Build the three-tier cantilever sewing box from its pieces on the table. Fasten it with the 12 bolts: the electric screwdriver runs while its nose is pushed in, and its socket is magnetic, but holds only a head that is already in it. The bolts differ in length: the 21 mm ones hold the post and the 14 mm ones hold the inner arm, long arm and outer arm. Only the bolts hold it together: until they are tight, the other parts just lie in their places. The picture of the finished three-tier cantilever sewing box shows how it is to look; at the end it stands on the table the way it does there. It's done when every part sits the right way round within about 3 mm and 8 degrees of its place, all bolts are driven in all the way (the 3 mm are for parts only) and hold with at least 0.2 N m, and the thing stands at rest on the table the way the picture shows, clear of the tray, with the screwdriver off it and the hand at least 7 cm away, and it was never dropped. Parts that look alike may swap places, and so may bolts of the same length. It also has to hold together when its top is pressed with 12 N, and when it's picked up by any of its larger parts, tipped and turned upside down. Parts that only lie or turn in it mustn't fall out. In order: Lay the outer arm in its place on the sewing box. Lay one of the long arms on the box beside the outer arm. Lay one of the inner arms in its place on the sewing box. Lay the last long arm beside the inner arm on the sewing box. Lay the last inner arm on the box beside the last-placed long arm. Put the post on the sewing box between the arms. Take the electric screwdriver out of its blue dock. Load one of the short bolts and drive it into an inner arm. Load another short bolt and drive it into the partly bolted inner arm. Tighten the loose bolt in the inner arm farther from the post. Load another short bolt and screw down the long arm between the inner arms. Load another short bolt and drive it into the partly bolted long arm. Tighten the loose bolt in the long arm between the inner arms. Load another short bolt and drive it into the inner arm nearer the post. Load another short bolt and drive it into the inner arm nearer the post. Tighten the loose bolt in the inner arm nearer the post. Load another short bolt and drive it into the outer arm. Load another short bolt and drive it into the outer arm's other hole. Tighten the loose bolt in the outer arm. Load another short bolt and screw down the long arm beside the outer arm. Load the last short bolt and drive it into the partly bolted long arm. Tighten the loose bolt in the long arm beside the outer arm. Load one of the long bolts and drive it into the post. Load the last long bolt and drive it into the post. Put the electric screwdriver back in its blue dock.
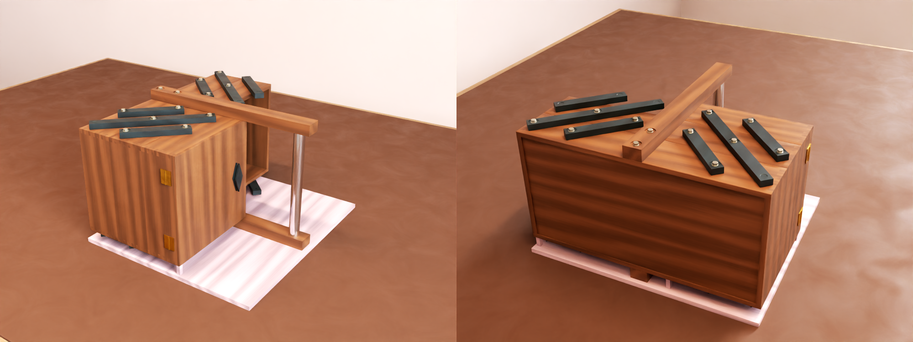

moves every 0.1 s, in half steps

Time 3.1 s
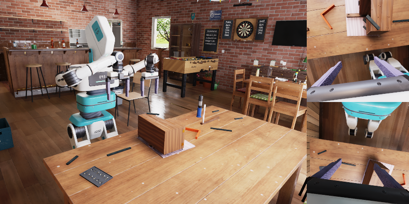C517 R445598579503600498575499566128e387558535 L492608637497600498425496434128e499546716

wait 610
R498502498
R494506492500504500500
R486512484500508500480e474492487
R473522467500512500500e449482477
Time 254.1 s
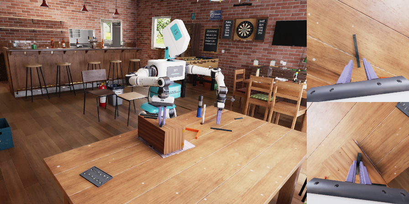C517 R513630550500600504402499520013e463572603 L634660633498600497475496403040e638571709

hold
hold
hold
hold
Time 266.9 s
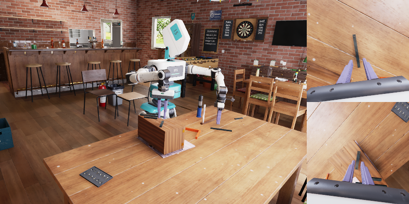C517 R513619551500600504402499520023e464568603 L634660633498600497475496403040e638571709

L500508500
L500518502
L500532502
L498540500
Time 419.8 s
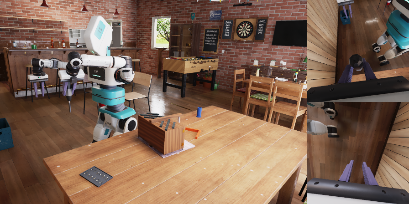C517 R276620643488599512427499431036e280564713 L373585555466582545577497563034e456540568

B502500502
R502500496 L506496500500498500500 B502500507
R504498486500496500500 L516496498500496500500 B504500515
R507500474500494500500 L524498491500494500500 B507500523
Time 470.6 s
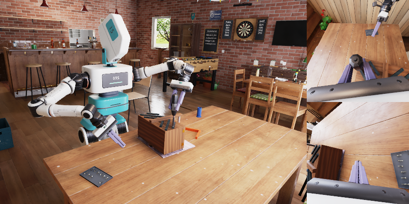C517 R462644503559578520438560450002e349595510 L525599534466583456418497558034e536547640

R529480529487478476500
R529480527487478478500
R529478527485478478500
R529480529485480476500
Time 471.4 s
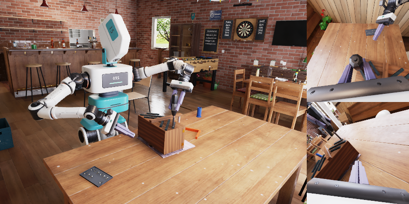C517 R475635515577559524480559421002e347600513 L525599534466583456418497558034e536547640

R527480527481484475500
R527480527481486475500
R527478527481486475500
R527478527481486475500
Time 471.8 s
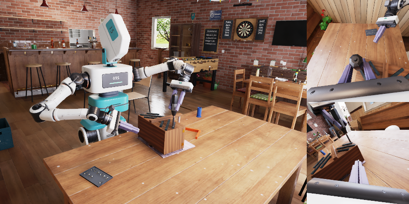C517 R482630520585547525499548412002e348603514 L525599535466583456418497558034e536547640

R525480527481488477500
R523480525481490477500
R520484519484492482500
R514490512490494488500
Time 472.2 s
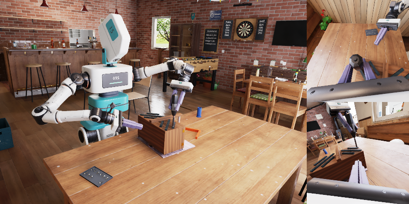C517 R486625525589538526512535407002e350607515 L525599535466583456418497558034e536547640

R506496506
hold
R500500500500500500500
hold
Re507542522 Le522572497
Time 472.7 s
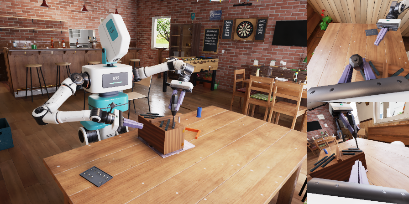C517 R487625526589536526513534407002e350608515 L525599535466583456418497558034e536547640

hold
hold
hold
hold
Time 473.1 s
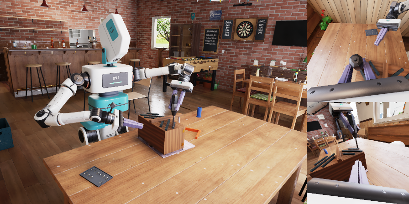C517 R487625526589537526513534407002e351613518 L525599535466583456418497558034e539556639

hold
hold
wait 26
R504498502498498496500 L500504498
R508494508494498492500 L500502498
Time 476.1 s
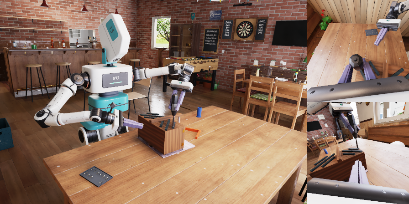C517 R487625526590536526514533407002e351614519 L525599534466583456418497558034e539556639

R516488514486496486500 L500494498
R523480523481494479500 L500486500
R531476531477492473500 L500470500
R537474537473492469500 L498450500
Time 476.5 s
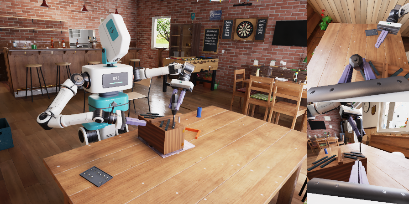C517 R492621531593526526522518404002e354618520 L525596534465583456418497558034e538555639

R541478533477494473500 L496444502
R541486527482496482500 L496440502
R538492519490498490500 L486442502
R532498515496500494500 L468450501
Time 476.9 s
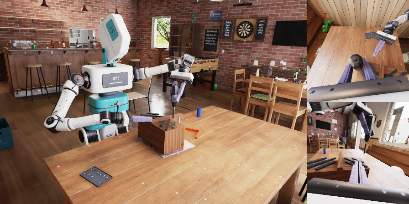C517 R501617537595515527527501404002e362624523 L524584535466583456418497558034e536549638

R522502507 L446466503
R514502504 L430480504498502500500
R506502502 L420494506
L418498508
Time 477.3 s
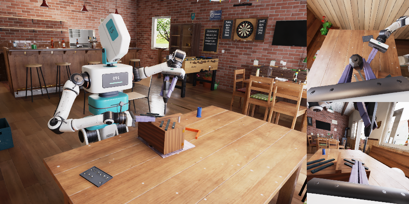C517 R505617538595514526526500404002e365625524 L509580535466583455419498558034e536546639

L428504508
L446506507
L468506505
L484504502
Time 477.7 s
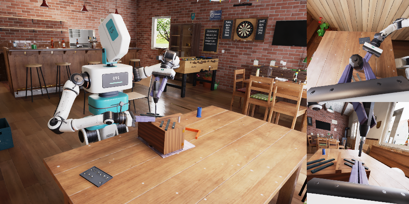C517 R505617538595514526526500404002e365625524 L497581536466583455419498558034e535544640

hold
hold
L500498500
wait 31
L500500502
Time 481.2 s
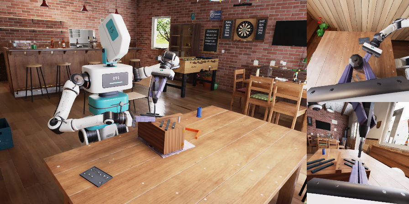C517 R505617538595514526526500404002e365625524 L496582536465582455419497558034e535545640

L500504502
L500510500
R500498500 L500512500
L500512502
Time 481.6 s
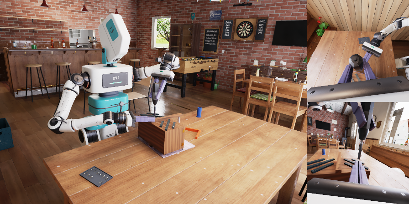C517 R505617538595514526526500404002e365625524 L496584536465582455419497558034e536546640

L500510502
L500510500
L500512500
L500512500
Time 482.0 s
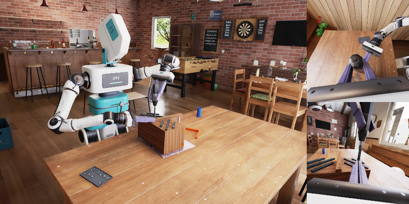C517 R505618538595515526526501404002e365625524 L496585536465582455419497558034e536546641

hold
R500492502500500498500 L500508502
hold
hold
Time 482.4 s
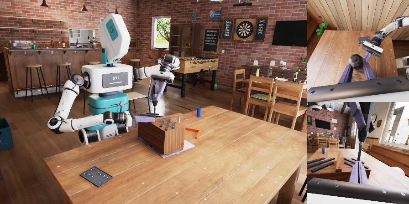C517 R505618538595516526526500404002e365625523 L496586537465582455419497558034e536547641

L500504500
L498502500
R500496500 L498500500
L498498500
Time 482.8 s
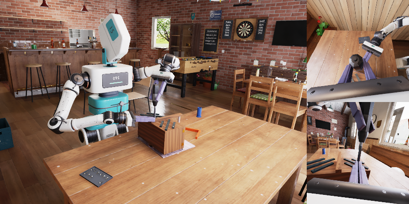C517 R505617538595515526526500404002e365625523 L496586536465582455419498558034e536546641

hold
hold
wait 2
Le506522494
hold
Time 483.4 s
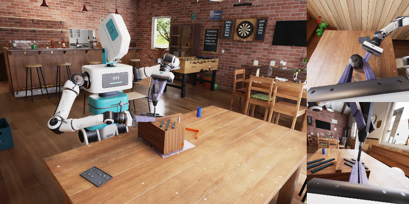C517 R505617538595515526526500404002e365625523 L496585536466583455419498558034e537548640

hold
hold
hold
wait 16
R500498500500500498514
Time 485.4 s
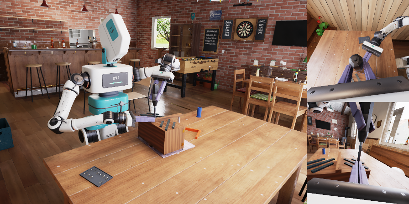C517 R505617538595515526526500404002e365625523 L496585536466583455419498558034e537549640

R500498500500500498510
R500498500500500500500
hold
hold
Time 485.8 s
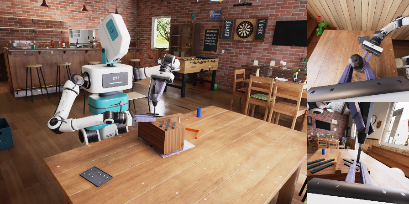C517 R505616538595514526527500404012e365625523 L496586536465583456419497558034e537549640

R496504500
R490502498
R476500495 L502494500
R462500489 L502492502
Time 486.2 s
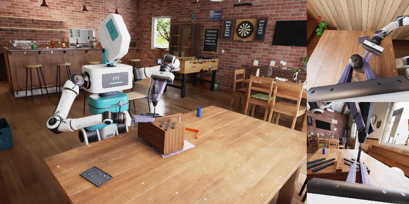C517 R502617537595515526526500404012e363624523 L496586536465582455419497558034e537549640

R446502481496500504500 L508488506
R437510470492498510503 L520486511
R435522462486496518500 L538490519
R435536456479496525500 L553496527
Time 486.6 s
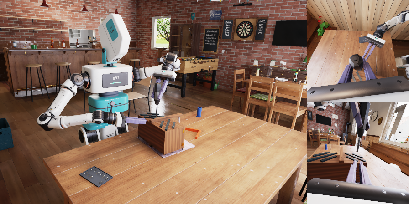C517 R489619531594523526527496404012e351618522 L501584539465582455419498558034e538549642

R437546450473494531500 L569504536
R439556446471492537495 L577508540
R442556442469490539500 L579512542
R440554440471490539500 L575512540
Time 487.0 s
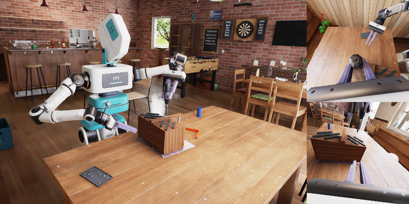C517 R476630519583552523535484408015e345607517 L517586547465582455419497558034e540553651

R438554440471488539504 L563516534
R436554440473488539500 L549522527
R434552440473486539500 L532526517
R432552442475484539500 L518526510
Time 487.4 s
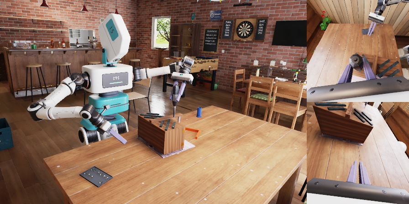C517 R463642506562577516550477416009e346601514 L528591553465582455419497558034e542557656

R432550440477484541500 L506522504
R434548440477482541500 L500514502
R434548440479482541500
R434548440479482541500 L500500500
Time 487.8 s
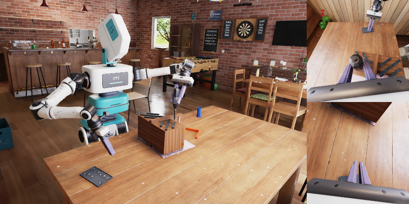C517 R448653493534594508567482428009e351599511 L529594554465582455419497558034e542559657

R434548442481480542500
R437544444485482540500 L500498500500500502500
R447536455487486532500
R461528467489488524500
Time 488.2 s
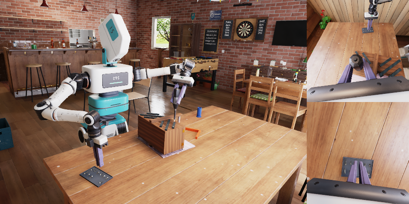C517 R435663482506600499579495439009e358598509 L529594553465582455419497558034e542559657

R477520479494492516500
R488512488498496508500
hold
R498502500
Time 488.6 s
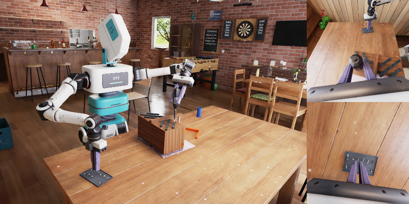C517 R431666479499600497582499442009e360598508 L529594553465582455419497558034e542559657

hold
hold
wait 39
R500502500
R500510500498496500500 L500502500
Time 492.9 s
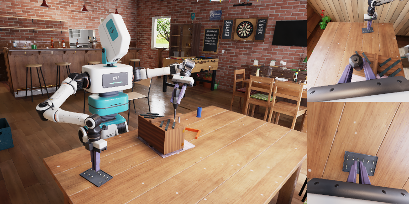C517 R431666479499600496582499442009e360598508 L529594553465582455419497558034e542559657

R500518500498492500500 L500506500
R502524500500490500500 L500508500
R502524500500490500500 L500506500
R500520500 L500504500
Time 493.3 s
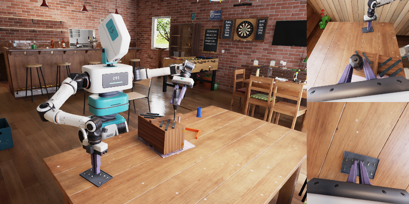C517 R432671479499600496585499448009e360600509 L529596553465582455419497558034e542560657

R500514500
R500510500 L500498500
R500506500500500500503
R498504500500500500503 L500498500
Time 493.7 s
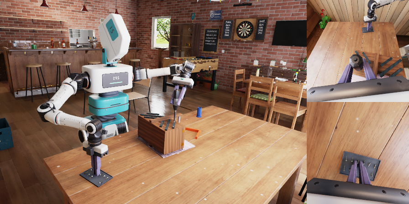C517 R432673479499600496586499448009e360601509 L529597553465582455419497558034e542560657

R498504500500500500503
R498504500500500500503
R498504500500500500495
hold
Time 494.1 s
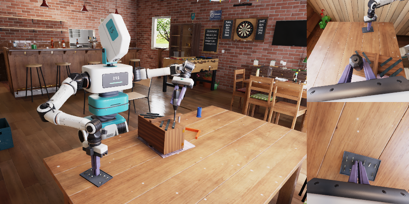C517 R432673479499600496586498448004e360601509 L529597553465582455419497558034e542560657

hold
hold
R500504498500500500495
hold
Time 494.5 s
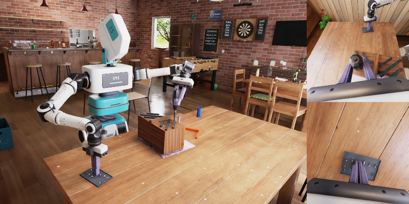C517 R432673479499600496586499448002e360601509 L529597553465582455419497558034e542560657

hold
hold
R502504500
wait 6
R500504500e500492498 Le504538490
hold
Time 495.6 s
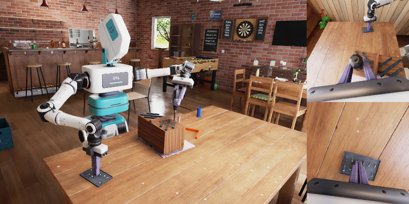C517 R432673479499600496586499448002e360600509 L529596553465582455419497558034e543563656

hold
hold
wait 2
R500500500
R500492500 L500500500
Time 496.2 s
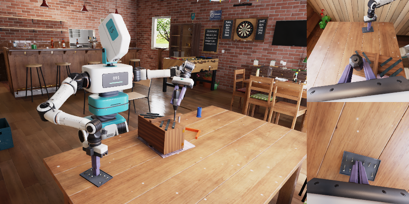C517 R432673479499600496586499448002e360599509 L529597553465582455419497558034e543565656

R502474502 L500502500
R506456504500502496500 L500504502
R516450514502506490500 L500506502
R527454525506510482500 L500508500
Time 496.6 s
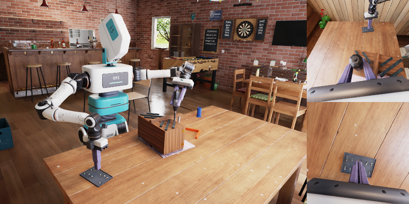C517 R434664481504600497584495446002e359597508 L529598553465582455419497558034e543565656

R537458533509512476500 L500506500
R543464539511514474500 L500508500
R547468541513514472500 L500508500
R547468541513514470500 L500508500
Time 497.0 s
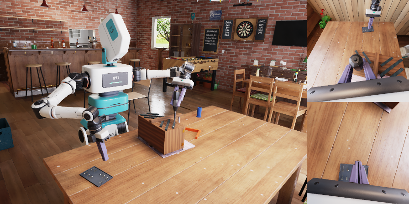C517 R444656489524597503575483437002e354596509 L529598553465582455419497558034e543565656

R547468541515516470500
R547468541515516470500
R547468541517514472500
R547466541517514472500
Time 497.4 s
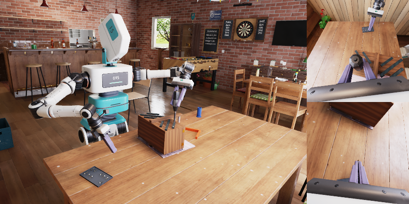C517 R453648498545589510563477426002e349597511 L529598553465582455419497558034e543566656

R547466541517514472500 L500508500
R545466541517512472500
R545466539519512472500
R545464539519512472500
